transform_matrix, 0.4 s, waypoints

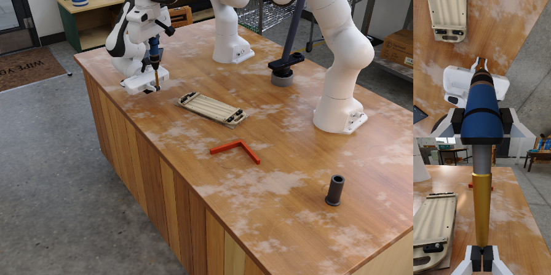R 577 -131 97, -17 98 -14, 99 17 0, 2. L 576 -122 294, -2 3 -100, 92 39 0, 36. Camera 1173 1180 917, -43 -67 -60, -84 55 -2
right matrix: -0.020 0.985 -0.168 0.577 0.135 0.170 0.976 -0.131 0.991 -0.003 -0.136 0.097; gripper: 0.002
left matrix: -0.386 0.922 -0.016 0.576 0.922 0.387 0.033 -0.122 0.036 -0.002 -0.999 0.294; gripper: 0.036

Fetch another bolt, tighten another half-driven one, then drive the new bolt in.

right matrix: -0.020 0.985 -0.169 0.577 0.135 0.170 0.976 -0.131 0.991 -0.003 -0.137 0.096; gripper: 0.000
left matrix: -0.690 0.723 -0.026 0.575 0.722 0.691 0.028 -0.121 0.038 0.001 -0.999 0.292; gripper: 0.000
